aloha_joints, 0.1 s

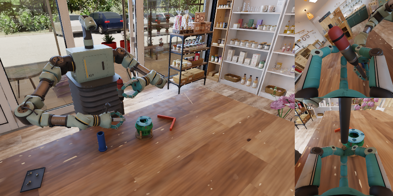R joints 57 44 -74 101 -61 38 -140, 489 -16 886, 8 95 -30, 85 -22 -47, 0, tips 0 -9 132, 8 5 132, -5 3 131. L joints 50 36 -43 112 -87 45 -136, 498 -13 1072, 18 -98 -4, -98 -18 -2, 32, tips 0 30 146, 18 -11 144, -17 -10 144. Torso joints 314. Base. Camera 1256 -400 1460, -72 52 -46, 59 81 -1
[0.880, 0.620, -0.745, 1.956, -1.515, 0.780, -2.379, 0.22, 0.000, 0.030, 0.146, 0.018, -0.011, 0.144, -0.017, -0.010, 0.144, 0.988, 0.767, -1.298, 1.759, -1.057, 0.661, -2.438, 0.00, 0.000, -0.009, 0.132, 0.008, 0.005, 0.132, -0.005, 0.003, 0.131, 0.314, 0.000, 0.000, 0.000]

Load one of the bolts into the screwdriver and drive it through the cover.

[0.862, 0.621, -0.744, 1.956, -1.509, 0.778, -2.399, 0.12, 0.000, -0.002, 0.130, 0.010, 0.009, 0.136, -0.005, 0.011, 0.133, 0.988, 0.767, -1.298, 1.759, -1.057, 0.661, -2.438, 0.00, 0.000, -0.007, 0.132, 0.003, 0.002, 0.128, -0.003, 0.002, 0.130, 0.314, 0.000, 0.000, 0.000]
